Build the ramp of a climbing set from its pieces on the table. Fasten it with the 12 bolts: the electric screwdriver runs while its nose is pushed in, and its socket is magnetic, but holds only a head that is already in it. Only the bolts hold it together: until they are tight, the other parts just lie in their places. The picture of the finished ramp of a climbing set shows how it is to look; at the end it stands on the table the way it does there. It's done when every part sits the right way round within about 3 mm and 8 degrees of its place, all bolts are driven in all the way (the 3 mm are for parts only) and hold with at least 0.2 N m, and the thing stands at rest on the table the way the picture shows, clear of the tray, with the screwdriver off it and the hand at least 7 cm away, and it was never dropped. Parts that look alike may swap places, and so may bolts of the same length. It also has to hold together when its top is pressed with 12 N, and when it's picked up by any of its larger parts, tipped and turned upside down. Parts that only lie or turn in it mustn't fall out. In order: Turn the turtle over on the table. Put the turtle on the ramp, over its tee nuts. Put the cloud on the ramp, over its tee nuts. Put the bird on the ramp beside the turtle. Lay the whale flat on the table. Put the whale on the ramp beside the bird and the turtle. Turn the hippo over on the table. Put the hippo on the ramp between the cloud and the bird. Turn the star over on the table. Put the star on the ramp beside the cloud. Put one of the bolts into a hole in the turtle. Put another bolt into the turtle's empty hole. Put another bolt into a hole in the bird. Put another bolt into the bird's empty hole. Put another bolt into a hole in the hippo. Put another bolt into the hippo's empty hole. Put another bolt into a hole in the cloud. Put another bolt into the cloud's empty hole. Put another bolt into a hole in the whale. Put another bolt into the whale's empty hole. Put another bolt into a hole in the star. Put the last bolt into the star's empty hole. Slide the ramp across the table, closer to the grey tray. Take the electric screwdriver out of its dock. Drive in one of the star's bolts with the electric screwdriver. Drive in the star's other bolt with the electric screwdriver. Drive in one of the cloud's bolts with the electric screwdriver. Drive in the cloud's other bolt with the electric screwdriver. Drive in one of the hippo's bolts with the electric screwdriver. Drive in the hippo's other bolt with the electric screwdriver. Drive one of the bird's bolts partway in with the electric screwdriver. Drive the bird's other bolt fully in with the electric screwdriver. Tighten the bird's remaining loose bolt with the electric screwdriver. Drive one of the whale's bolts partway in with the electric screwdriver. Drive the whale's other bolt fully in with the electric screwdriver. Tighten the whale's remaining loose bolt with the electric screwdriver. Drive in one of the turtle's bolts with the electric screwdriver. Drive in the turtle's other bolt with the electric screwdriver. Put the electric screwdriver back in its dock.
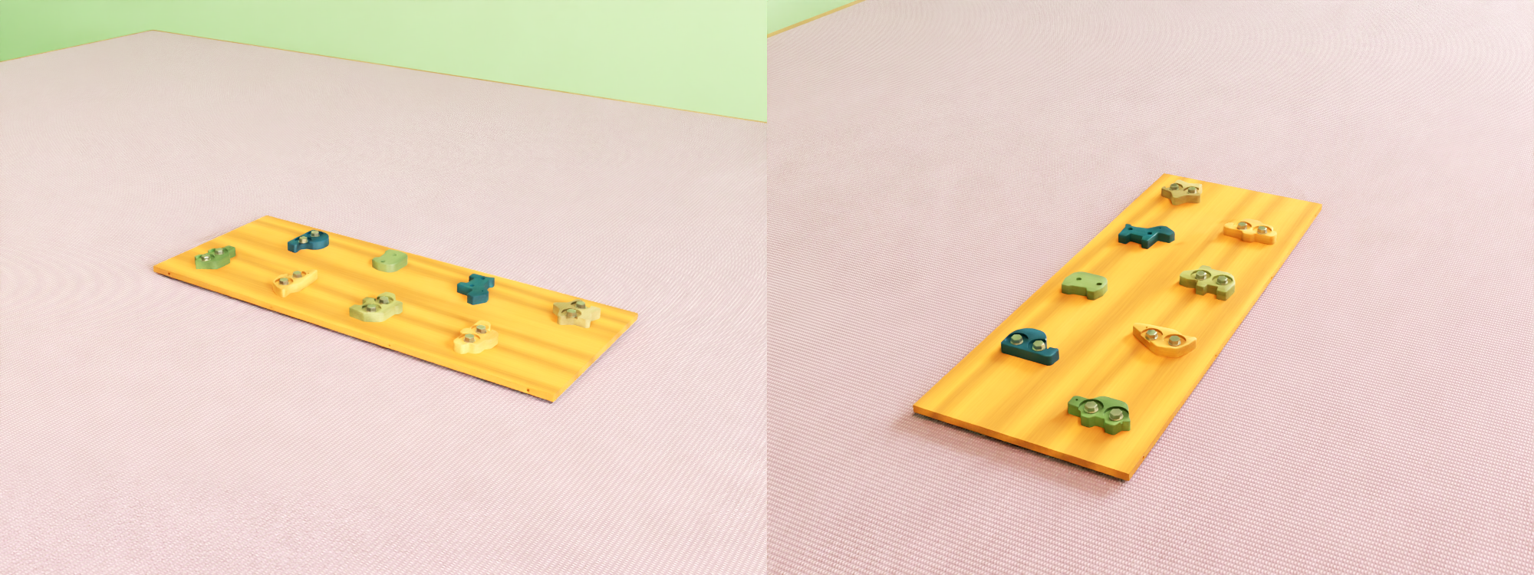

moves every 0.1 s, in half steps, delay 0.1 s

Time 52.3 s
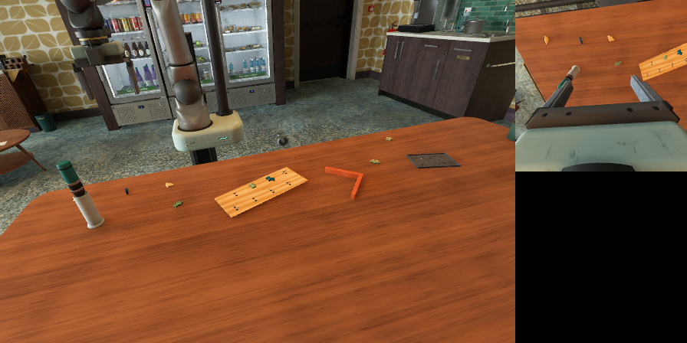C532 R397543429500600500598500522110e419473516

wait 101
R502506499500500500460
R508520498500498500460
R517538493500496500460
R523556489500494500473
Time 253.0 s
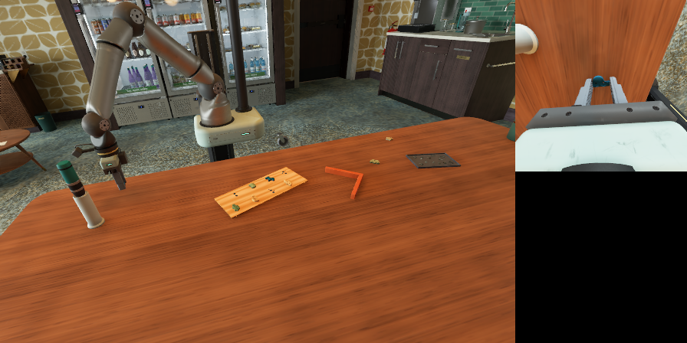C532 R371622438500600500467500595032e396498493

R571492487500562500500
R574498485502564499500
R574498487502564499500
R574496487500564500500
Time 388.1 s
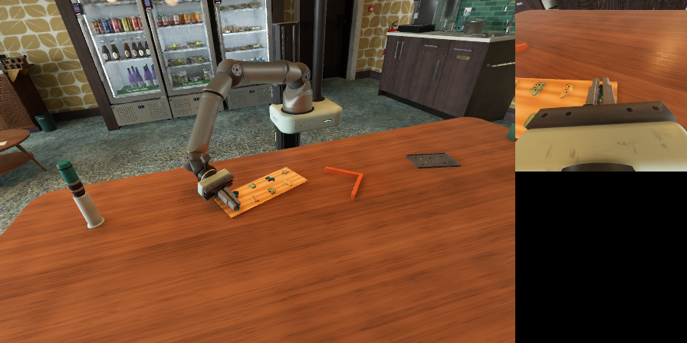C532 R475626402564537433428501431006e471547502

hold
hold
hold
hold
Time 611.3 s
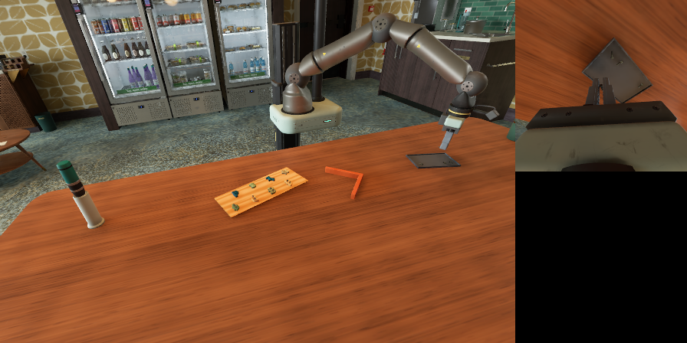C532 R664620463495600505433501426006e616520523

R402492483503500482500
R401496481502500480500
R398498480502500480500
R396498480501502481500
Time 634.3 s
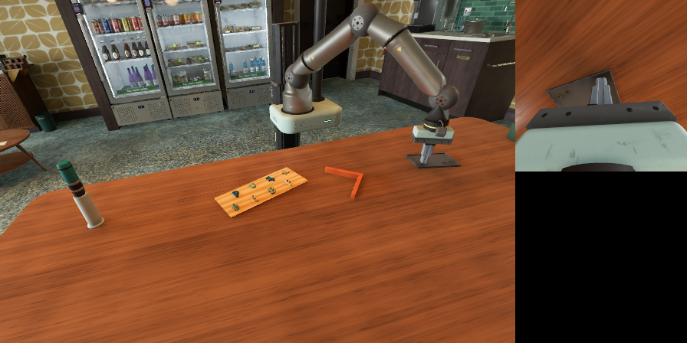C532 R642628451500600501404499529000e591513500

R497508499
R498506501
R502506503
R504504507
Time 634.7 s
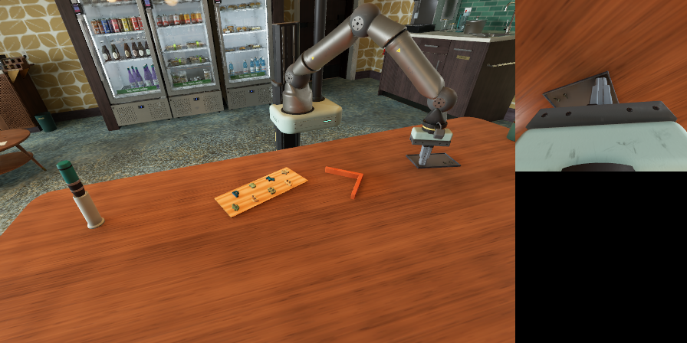C532 R641629451499600501404499529000e591514499

R506502510
R507502512
R507502512
R506502510
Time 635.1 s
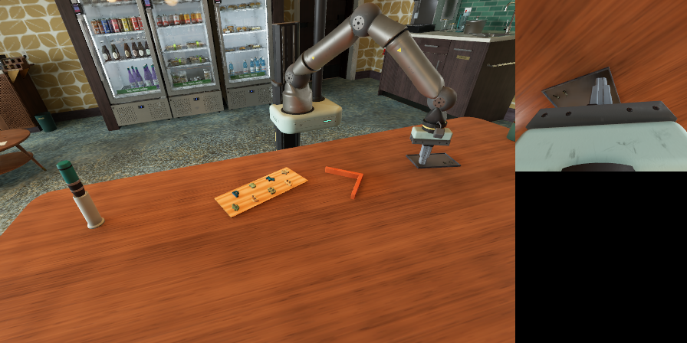C532 R642630453499600501404499529000e591513500

R506502510
R506502510
R505500509
R503498505
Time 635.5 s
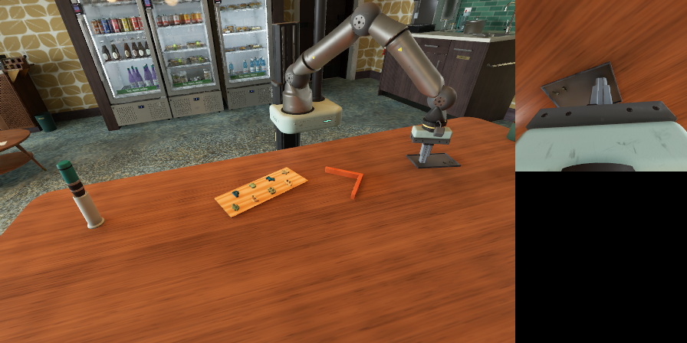C532 R644630455499600501404499529000e592513501

hold
R501498502
hold
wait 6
R500500500500500500514
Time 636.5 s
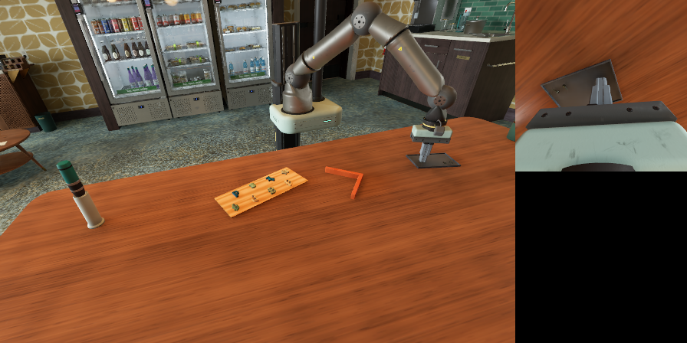C532 R644629456499600501404499529000e592512502

R500494500500500500510
R500486500500496500500
R498484501503476501500
R494488506505450501500e486496492
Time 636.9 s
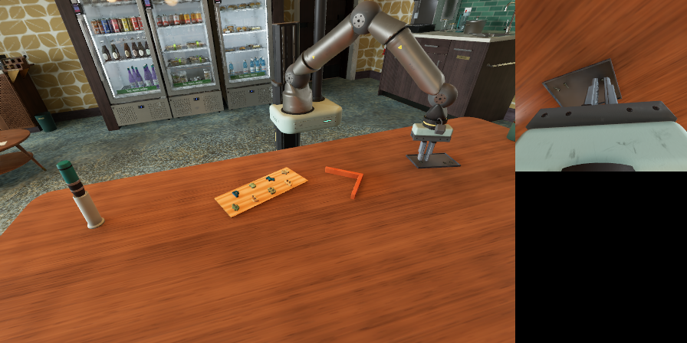C532 R644627456499600501403499525010e592512502

R492492507507432500500
R492492509507424500500
R492494507507434500500
R496496505507448500500
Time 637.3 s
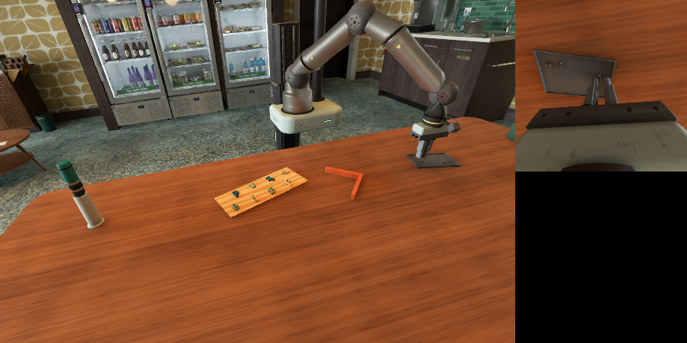C532 R643625457497600505402498481010e588511499

R499498503504470500500
R498498501502490499500
hold
hold
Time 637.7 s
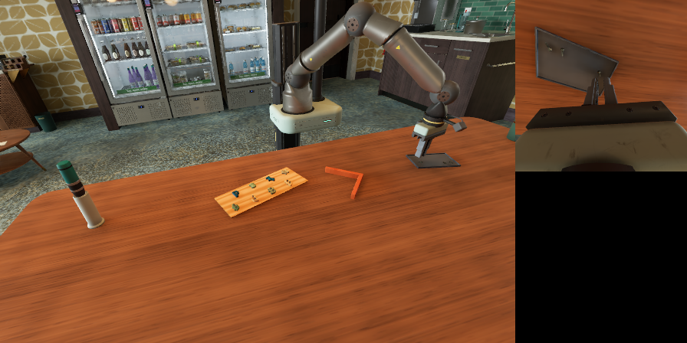C532 R642625458496600507410499457010e585512496

R502502499500500500500
hold
R500500500
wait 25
R503504498500498500500
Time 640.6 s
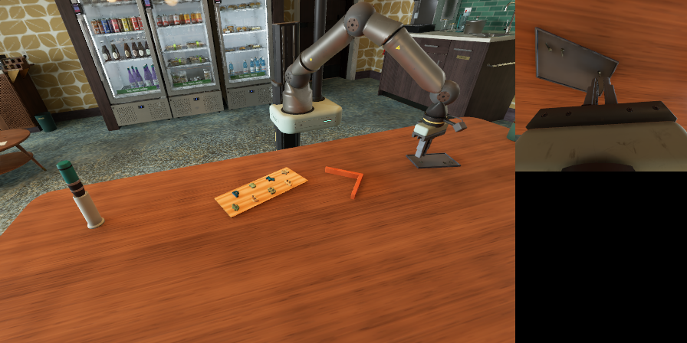C532 R642625458496600507410499457010e585512496

R508512491500488500500
R513520486500482500500
R510522485500482500500
R507520489500486500500
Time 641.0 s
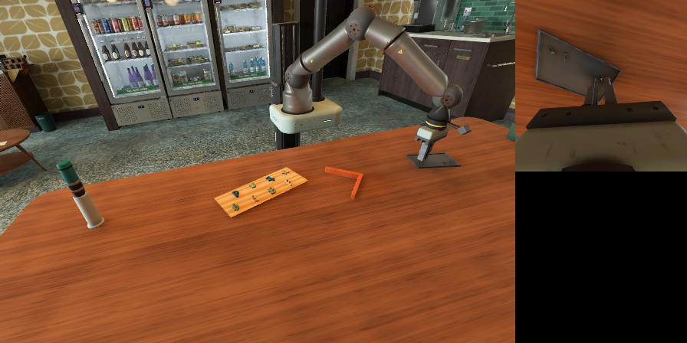C532 R644628456495600507414499448010e586515495

R503516494
R502514499
R501508502
R500506500
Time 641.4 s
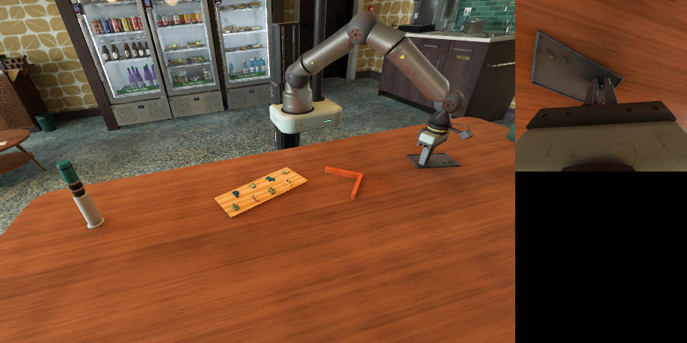C532 R645631455495600507417499445010e588519493

R500504500
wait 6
R500504500500500500497
hold
hold
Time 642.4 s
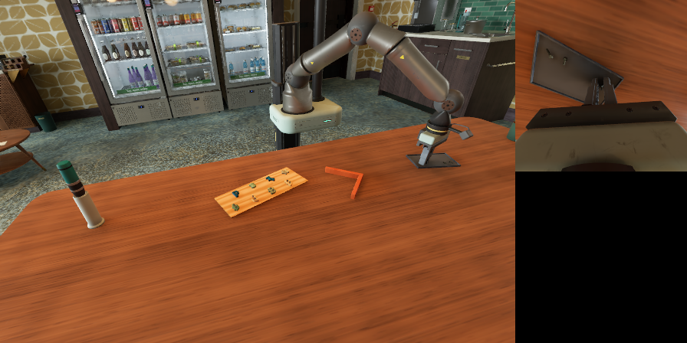C532 R645631455495600506417499445006e588519493

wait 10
R500504500500500500497
R500496500
R500482500
R498462501
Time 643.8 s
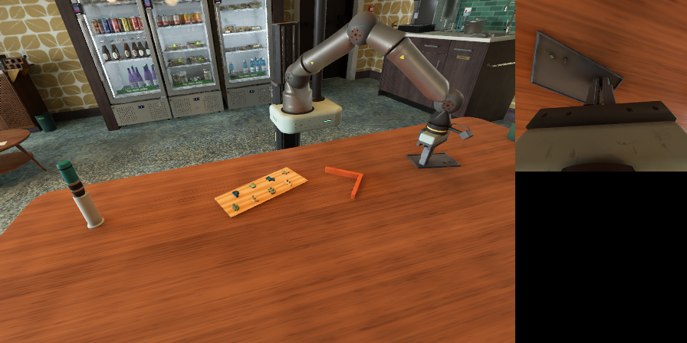C532 R645631454495600506417499445006e587519493

R498448501500502500500
R477452500501526497500
R444468495502560492500e457446518
R418482490503584489500
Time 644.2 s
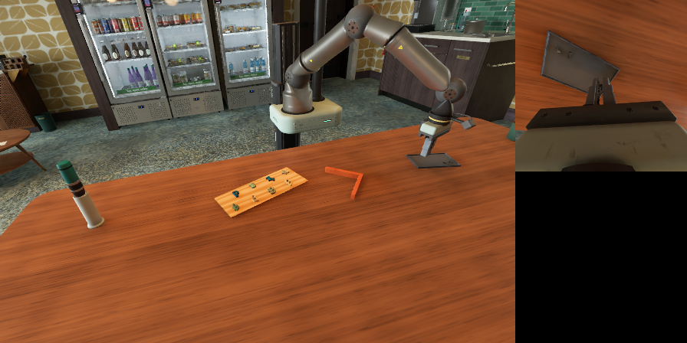C532 R643622455496600507413500451006e584512495

R410490488505596488500
R408494489509600488500
R410496488512600489500
R410498488514598488500
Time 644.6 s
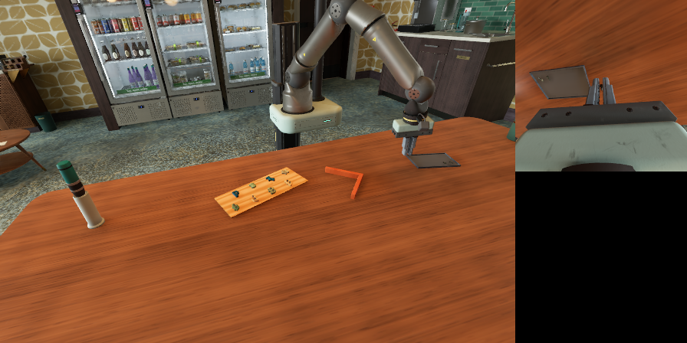C532 R624619452511599508402509520006e571501499

R408498489515598486500e444472514
R406496490518598487500
R409496490520596486500
R411496489521596485500
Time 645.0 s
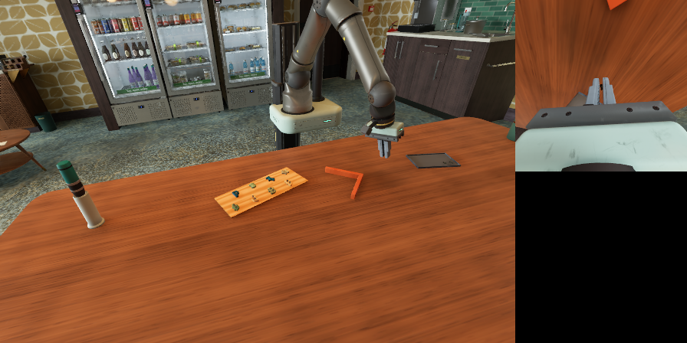C532 R603618450526596505445511583006e558495501

R413498490525596483500
R413498490526594480500
R409498490527594479500
R409500490529592478500e446496506
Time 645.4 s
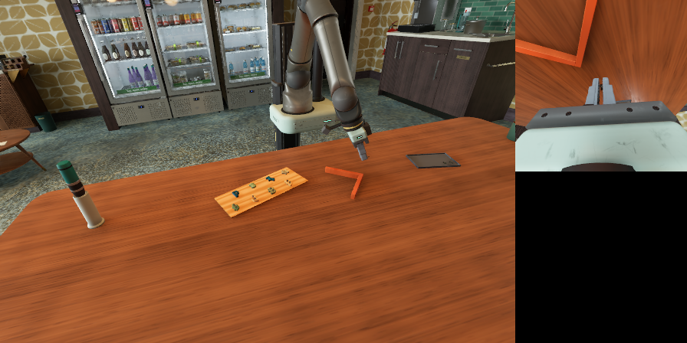C532 R584617447540592497516496599006e544492503

R410500488530592476500
R410500488531590473500
R406500490533590469500
R405500488535588468500
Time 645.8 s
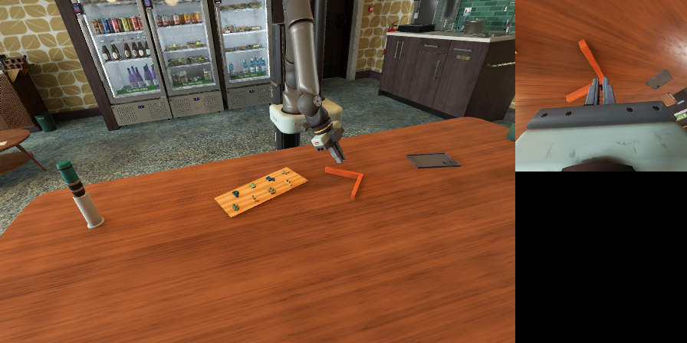C532 R563617445550585485573468561006e532492504

R409502486534586467500
R411502487534586464500e457512497
R409498486534586459500
R411496487535584457500
